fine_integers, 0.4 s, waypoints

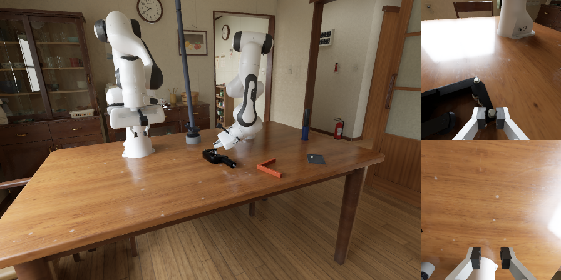R 470 -372 990, 0 1 -100, 10 -99 -1, 26. L 278 40 816, -24 -88 -42, -97 26 0, 13. Camera 1354 -440 1218, -88 37 -30, 39 92 -3
47022,-37153,98956,-31319,-1591,49,2550,27840,3995,81592,12779,-16693,8170,1276

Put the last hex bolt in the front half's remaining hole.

47023,-37145,98962,-31322,-1588,50,2550,29684,6753,83450,13760,-16977,8044,1276
